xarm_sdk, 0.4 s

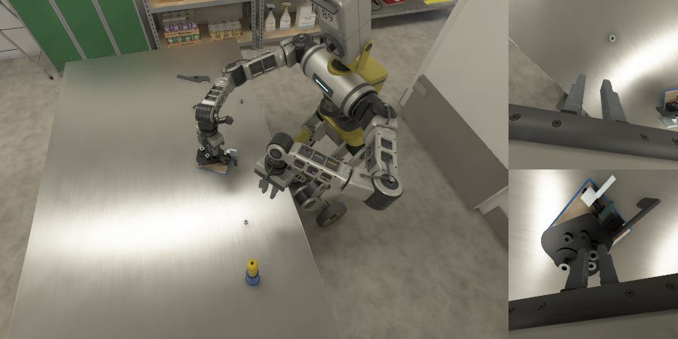R 538 -78 845, 0 0 -100, -24 97 0, 15. L 463 231 931, 16 7 -98, 38 -93 0, 23. Base. Camera 715 603 1743, -26 -49 -83, -88 48 0
right.set_servo_cartesian([537.8, -78.2, 845.3, -179.9, -0.1, -165.9])
right.set_gripper_position(119)
left.set_servo_cartesian([463.1, 230.9, 931.3, 180.0, -10.2, 22.1])
left.set_gripper_position(181)
base.move(0.0, 0.0, 0.0)

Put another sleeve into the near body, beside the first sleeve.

right.set_servo_cartesian([538.1, -77.9, 841.8, -180.0, -0.2, -165.8])
right.set_gripper_position(0)
left.set_servo_cartesian([463.0, 231.0, 931.1, 180.0, -10.2, 22.1])
